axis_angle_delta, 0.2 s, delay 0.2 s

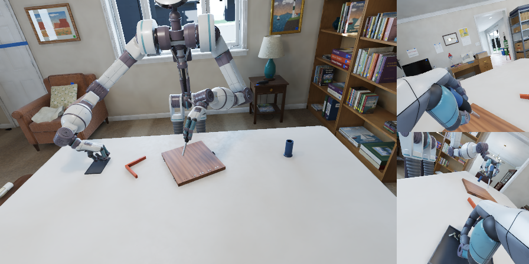R 511 -477 17, -6 14 -99, -4 99 14, 0, tips 24 49 133, 28 65 135, 9 55 84. L 544 60 178, 36 -32 -88, -92 3 -39, 21, tips 21 -37 153, 33 -80 155, 9 -76 154. Base. Camera 1546 199 760, -87 -7 -49, -4 100 -9

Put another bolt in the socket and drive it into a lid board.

right position: -0.3 0.6 0.3; rotation: 0.12 0.70 -0.71 0.7; thumb: 0.1 0.4 -0.2; index: 0.0 -0.2 -0.1; middle: 0.0 0.0 0.0
left position: 0.0 0.0 0.1; gripper: 0.6; thumb: 0.6 -3.3 -1.2; index: -0.3 2.3 -0.8; middle: 0.0 1.1 -0.4
base: 0.0 0.0 0.0
